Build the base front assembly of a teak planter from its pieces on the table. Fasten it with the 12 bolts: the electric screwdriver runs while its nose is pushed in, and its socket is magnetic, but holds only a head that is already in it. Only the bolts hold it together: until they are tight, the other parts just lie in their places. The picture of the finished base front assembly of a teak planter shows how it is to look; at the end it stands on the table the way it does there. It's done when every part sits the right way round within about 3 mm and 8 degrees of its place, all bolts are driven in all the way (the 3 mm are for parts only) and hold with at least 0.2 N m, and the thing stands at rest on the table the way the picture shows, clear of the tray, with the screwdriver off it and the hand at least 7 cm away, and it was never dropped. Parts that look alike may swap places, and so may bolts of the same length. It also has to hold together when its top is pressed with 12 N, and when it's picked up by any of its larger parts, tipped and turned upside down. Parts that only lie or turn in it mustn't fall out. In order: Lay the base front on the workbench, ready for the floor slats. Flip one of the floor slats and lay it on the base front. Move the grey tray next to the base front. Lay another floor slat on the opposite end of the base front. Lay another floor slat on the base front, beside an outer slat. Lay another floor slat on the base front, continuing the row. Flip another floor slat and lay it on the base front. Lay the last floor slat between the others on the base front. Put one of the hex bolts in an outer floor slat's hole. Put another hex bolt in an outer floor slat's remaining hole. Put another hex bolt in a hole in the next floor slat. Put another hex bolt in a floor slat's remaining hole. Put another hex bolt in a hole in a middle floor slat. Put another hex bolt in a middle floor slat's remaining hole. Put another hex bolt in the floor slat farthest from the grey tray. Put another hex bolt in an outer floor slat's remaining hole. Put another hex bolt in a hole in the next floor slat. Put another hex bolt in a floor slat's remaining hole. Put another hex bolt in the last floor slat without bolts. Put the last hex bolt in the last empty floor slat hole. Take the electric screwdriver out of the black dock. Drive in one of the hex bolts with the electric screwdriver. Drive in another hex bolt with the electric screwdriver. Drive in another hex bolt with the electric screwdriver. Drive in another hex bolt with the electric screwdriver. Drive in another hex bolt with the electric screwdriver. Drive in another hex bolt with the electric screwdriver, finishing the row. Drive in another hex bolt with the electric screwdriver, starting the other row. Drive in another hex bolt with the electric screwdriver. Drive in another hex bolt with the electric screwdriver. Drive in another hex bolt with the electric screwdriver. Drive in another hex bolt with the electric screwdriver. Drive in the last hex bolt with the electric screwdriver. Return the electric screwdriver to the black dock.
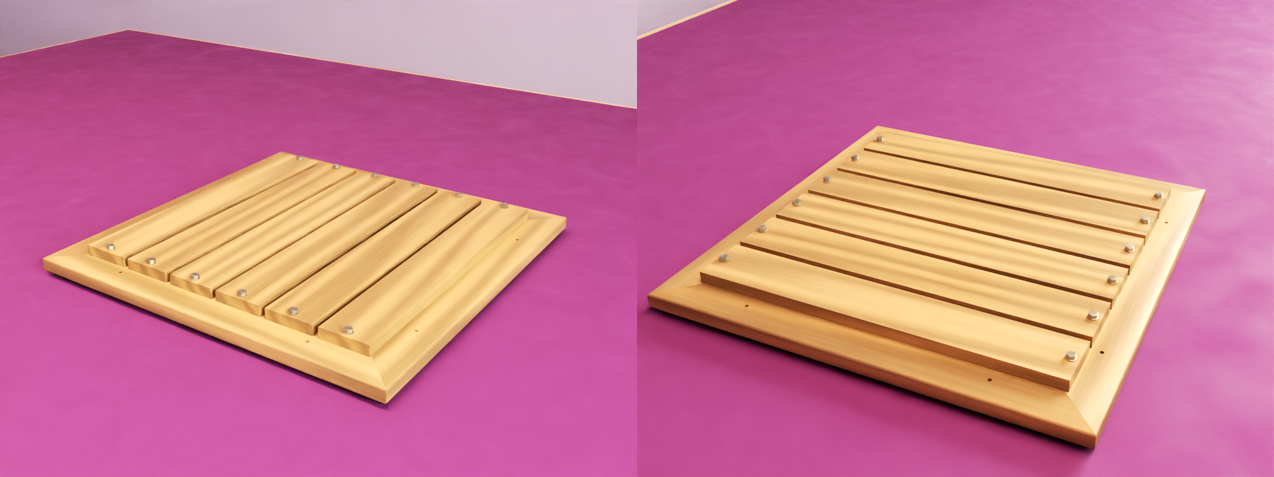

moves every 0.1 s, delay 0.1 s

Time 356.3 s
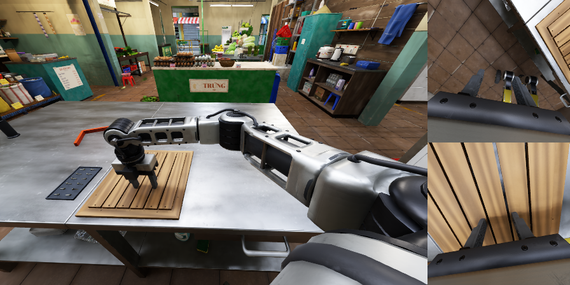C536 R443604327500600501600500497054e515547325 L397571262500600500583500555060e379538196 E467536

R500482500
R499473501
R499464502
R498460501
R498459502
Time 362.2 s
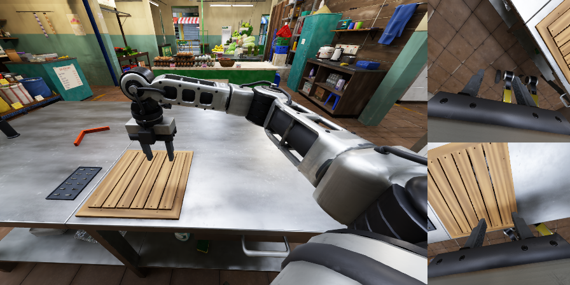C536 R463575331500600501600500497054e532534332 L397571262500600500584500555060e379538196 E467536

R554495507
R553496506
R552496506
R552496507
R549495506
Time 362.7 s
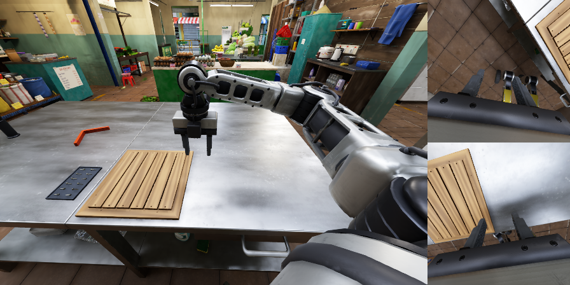C536 R492573334499600501600501497054e560534332 L397571262500600500583500555060e379538196 E467536

R544496506
R532497504
R519498502
R508499501
hold
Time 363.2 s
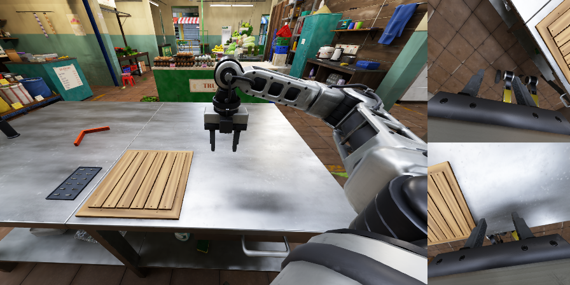C536 R509571337499600501600501497054e579534326 L397571262500600500583500555060e379538196 E467536

hold
hold
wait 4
B499500503
R496500500500499500500 L498500496500499500500 B496500512
R489500500500497500500 L496500489500497500500 B492500525
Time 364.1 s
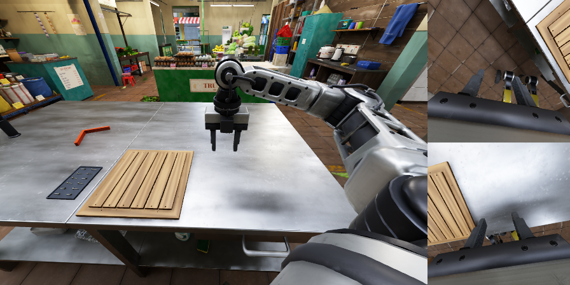C536 R508571337500600501600500498054e578534326 L396571262500600500583500555060e379538195 E467536

R482500499500495500500 L493500482500496500500 B488500539
R477500499500495500500 L492500479500495500500 B485499550
R477500499500495500500 L493500478500494500500 B482499560
R479500498500495500500 L494500480500495500500 B480499568
R482499497500495500500 L494500482500496500500 B478499573
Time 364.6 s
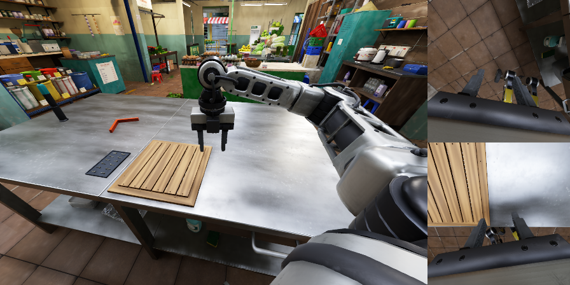C536 R499571336500600500600500506054e572534329 L393571253500600500578500562060e378537190 E467536

R486499498 L496500486500497500500 B477498576
R491500499501498501500 L498499491500498500500 B476498577
R496500500 L499499495 B477498575
R500500500 L500500500 B479499570
R505500501500501500500 L502500505 B481499564
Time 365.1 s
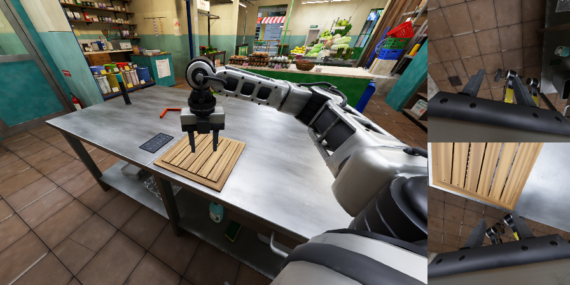C536 R493571336500600501599500510054e566534331 L391571247500600500576500565060e380536183 E467536

R510500502500502500500 L503500510500502500500 B484499555
R514500502500503500500 L504500514500503500500 B487499544
R518501502500505500500 L506500518499504500500 B491499531
R522501502500506500500 L507501521499505500500 B495500518
R524500501499505500500 L507500523500506500500 B500500507
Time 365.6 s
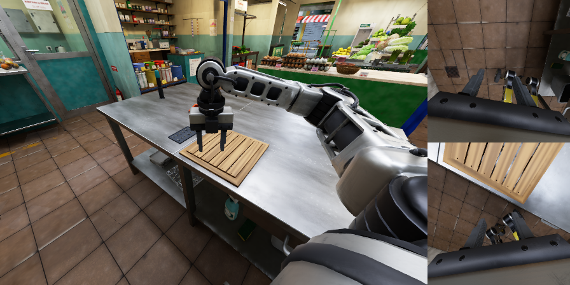C536 R502571337500600501600500503054e571535329 L394571255500600500580500561060e380538188 E467536

R521500500499505500500 L507500520500505500500 B508500504
R513501500 L505500513500503500500 B519500508
R502501501 L500501504 B531501514
R494500501500499499500 L497501497500499500500 B542501519
R492500501500498499500 L497501494 B551501522
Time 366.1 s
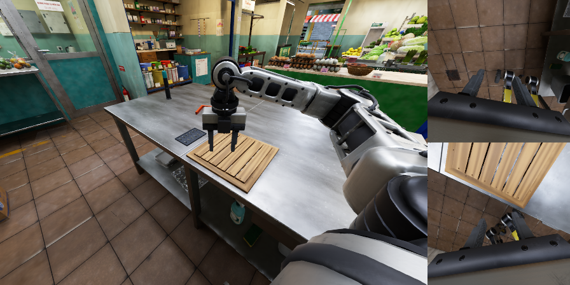C536 R507571337499600500600501499054e579535325 L396571260500600500582500557060e380538194 E467536

R493500502500498500500 L498500494500498500500 B557501525
R494500501 L498500495 B562502528
R494500500500499500500 L498500495500499500500 B566502529
R495500500 L498501496500499500500 B567502530
R498501501500499500500 B566502529
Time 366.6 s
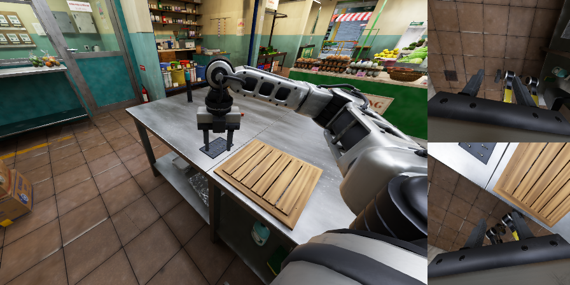C536 R504571337500600500600500502054e573535328 L395571257500600500581500559060e379538190 E467536

R500500500 B563501528
R501500500 L501500501 B558501526
R503500500500501500500 L501499502 B551501523
R505499498 L501499503500501500500 B542501518
R506499498500502500500 L502500505500502500500 B532501514
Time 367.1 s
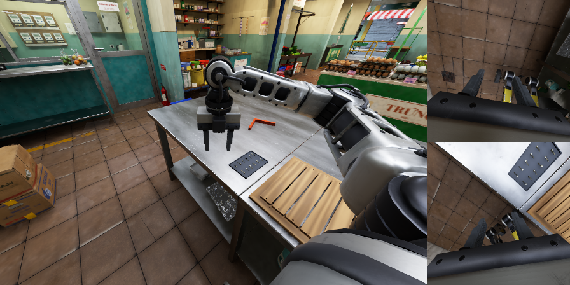C536 R504571337500600500600500501054e576535326 L395571258500600500581500559060e381538190 E467536

R508500499 L503500506500502500500 B521500510
R508500499500502500500 L503499507500502500500 B510500505
R510499499500502500500 L504499508501503500500 B502500498
R512499499500503500500 L505499510501503500500 B499500489
R514500500500503500500 L505500512500503500500 B499500481
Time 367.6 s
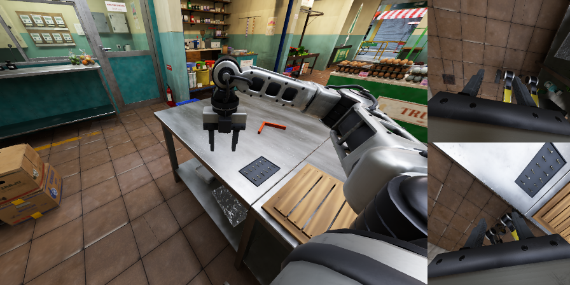C536 R509571337500600500600500498054e576535327 L396571262500600500583500555060e379539195 E467536

R515501500500504500500 L506500515500504500500 B500500473
R515500499500504500500 L506500515500504500500 B501500465
R516500499500504500500 L507500514500503500500 B501500456
R516500499500504500500 L507500514500504500500 B501500449
R515500498500503500500 L507500513500504501500 B500500443
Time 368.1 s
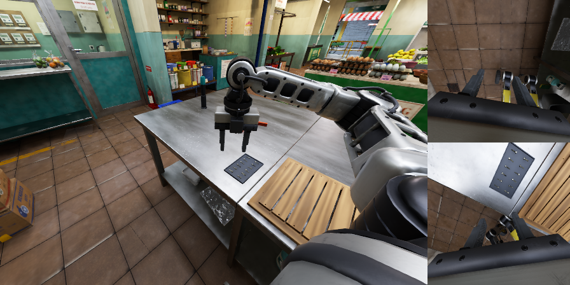C536 R517571336500600500599500490054e586534322 L400571270501600500587499549060e379539205 E467536

R513500498500503500500 L506500512500503501500 B500500437
R512500499500503500500 L506500511500503500500 B500500431
R512500499500503500500 L506500510 B500500427
R510500499500502500500 L505500508500502500500 B500500423
R509500498500502500500 L504500507501502500500 B500500420
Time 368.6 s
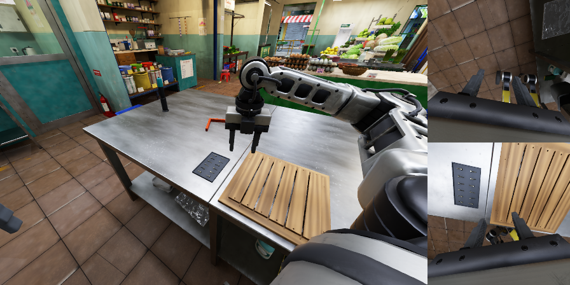C536 R523571336500600501599500485054e588534321 L403571275500600499589500545060e380540207 E467536

R507500499500502500500 L503500506501502500500 B500500418
R505500499 L503500505500502500500 B500500416
R504500499 L502500503 B500500416
L501500502 B500500417
R500500500 L500500500 B500500418
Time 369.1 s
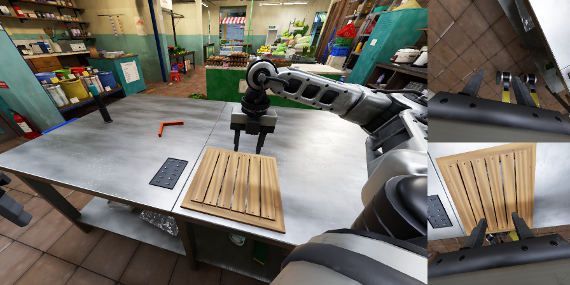C536 R526571335500600501599500483054e591534319 L404571278500600500591500542060e381540210 E467536

R498500500 L499500499 B500500420
R497500501 L498500497500499500500 B500500424
R495500501500499500500 L498500495 B500500428
R493500501 L497500494500498500500 B500500433
R492500501500498500500 L496500493 B500500438
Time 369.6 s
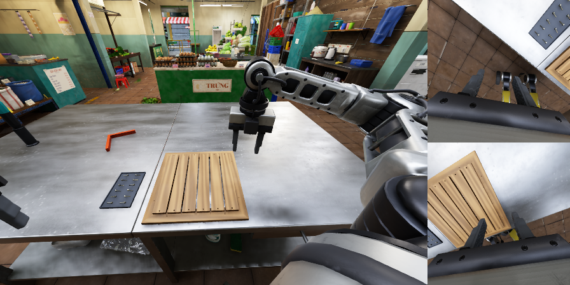C536 R525571335499600501599501484054e590534319 L404571276500600500590500543060e381540210 E467536

R491500501500497499500 L495500491500498500500 B500500444
R489500501500497499500e491497507 L494500490500497500500 B500500451
R487500502500497500500 L494500489500497500500 B500500459
R486500502500497500500 L494500488501497500500 B500500467
R486500501500497500500 L494501487500496500500 B500500475
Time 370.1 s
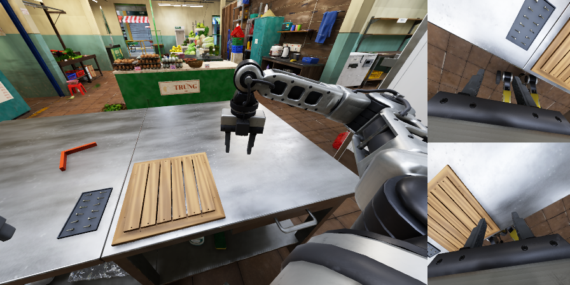C536 R519573336500600500599500489054e587535322 L401572271500600500588500548060e380540206 E467536

R485499501500496500500 L493500486500496500500 B500500483
R484500501500496500500 L493499486500496500500 B500500492
R484500501500496500500 L494499486500496500500
R487500501500497500500 L495500488500497500500
R491500500 L496501492500498500500
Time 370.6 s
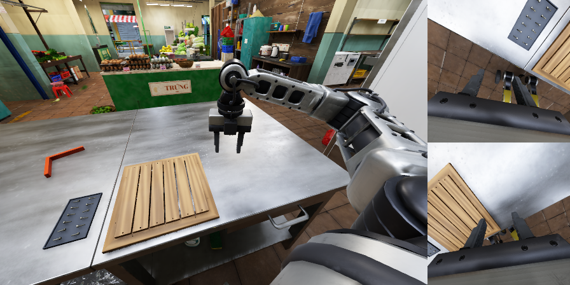C536 R511572337500600500600500496054e581536325 L397572264500600500584500554060e379540199 E467536

R496500500 L498500496
hold
hold
R499500500500499500500 L500500499
hold
hold
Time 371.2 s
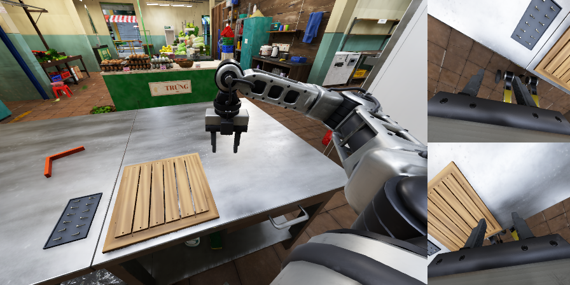C536 R509573337500600500600500497054e578536326 L397572262500600500584500555060e379539196 E467536

hold
hold
E512504
E538513
E572523
E600532
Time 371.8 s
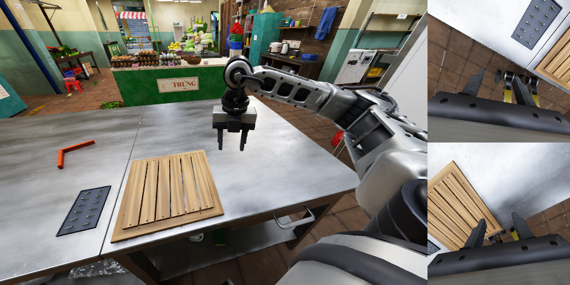C538 R523572335500600500599500485054e590535316 L402571276500600500590500544060e376539212 E474539

E613536
E607535
E582527
E549516
hold
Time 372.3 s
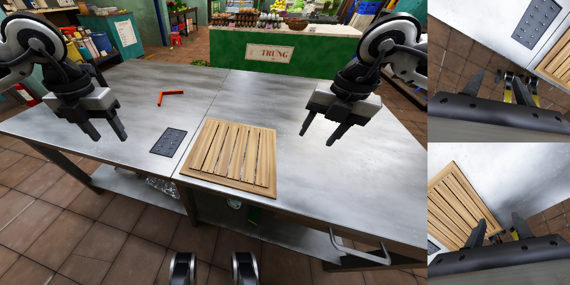C547 R571568315500600500581500441054e621531267 L436568318500600500600500497060e384535273 E502548

hold
hold
hold
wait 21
L500500500500499500460
L501502501500497499460
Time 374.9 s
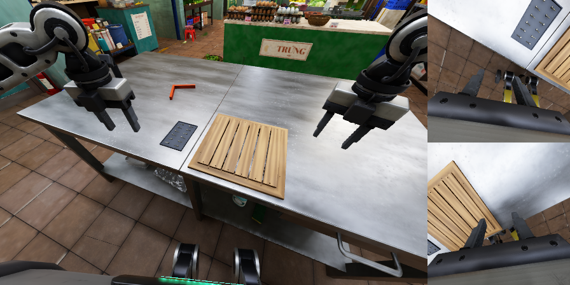C548 R575568311500600500578500437054e623531261 L440567321500600500600500492058e386535279 E504548

L504505504499494496469
L507509508497488492500
L511513512495482490500
L513517515493477488500
L515518516492475487500
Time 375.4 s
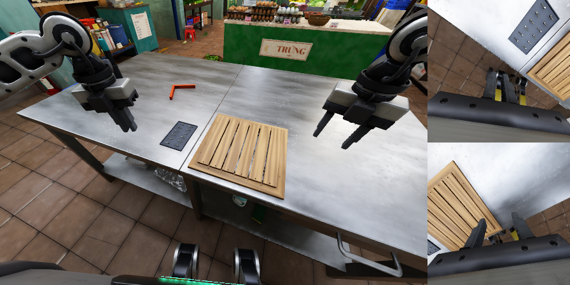C548 R575568311500600500578500437054e623531261 L443571324510599496599490510012e386537279 E504548

L515519516491475487500
L514519516490476487500
L514518516488476487500
L514517516487477488500
L514517516485477489500
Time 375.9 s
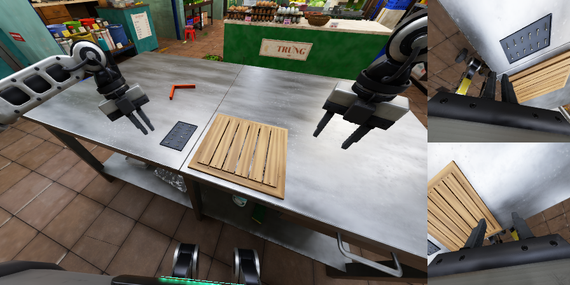C548 R575568311500600500578500437054e623531261 L451581333536592489580475555012e389543281 E504548

L514517516484478489500
L514517516483479489500
L514517516482479490500
L513518516482481490500
L511518514484484492500
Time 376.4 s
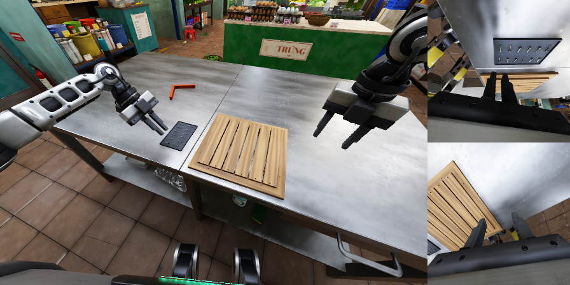C548 R575568311500600500578500437054e623531261 L459591342562576481542488590012e397552287 E504548

L508520510488489494500
L505519506493493497500
L502514502497497499500
L500507500
hold
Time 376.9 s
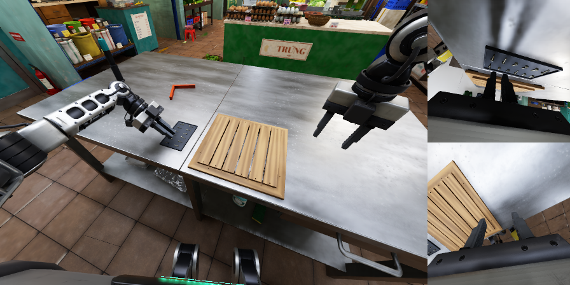C548 R575568311500600500578500437054e623531261 L462600346570568480528500596012e402556289 E504548

L500501500
hold
hold
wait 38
L502501499
L504502499
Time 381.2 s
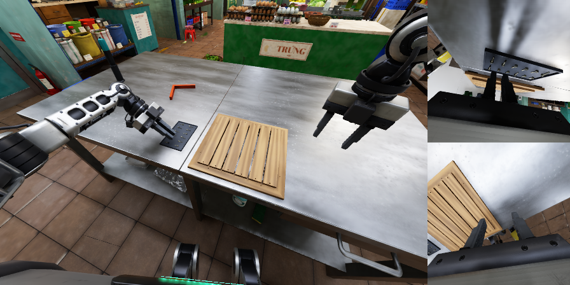C548 R575568311500600500578500437054e623531261 L462600346570568480528500596012e402557289 E504548

L508504498
L511505497
L511507497
L509507498
L505507499
